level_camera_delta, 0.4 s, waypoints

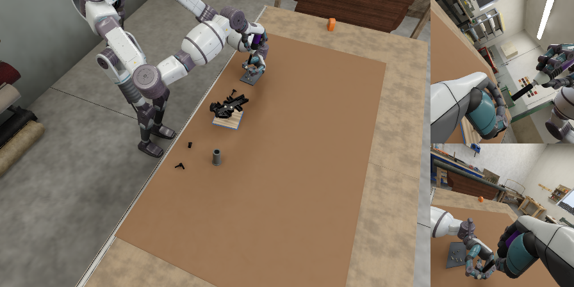R 184 917 1270, 8 99 10, 92 -11 37, 25, tips 22 38 152, 33 83 153, 9 83 153. L 157 1065 1274, -81 -13 -58, -58 -4 82, 0, tips 25 -50 132, 29 -67 135, 9 -56 79. Base. Camera 2033, 0 80 59, 100 0 0

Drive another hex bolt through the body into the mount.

R499503500500500501485t502523492i498490497m500489496 L500496500497499505501t502493497i501507496m500500500 B500500500
